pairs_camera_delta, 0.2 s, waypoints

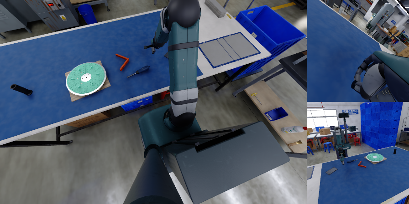R -5 -421 855, -10 31 94, -7 -95 31, 0, tips 18 41 106, 19 53 107, 7 45 63. Base. Camera 710, 0 -36 -93

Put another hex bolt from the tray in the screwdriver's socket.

position x=-53 y=+22 z=-8 rotation rx=+0.5 ry=-2.6 rz=-3.8 thumb thumb_x=+0 thumb_y=+2 thumb_z=-2 index index_x=+1 index_y=-4 index_z=-2 middle middle_x=+0 middle_y=-1 middle_z=+1 | base forward=+0 left=+0 turn_left=+0.0
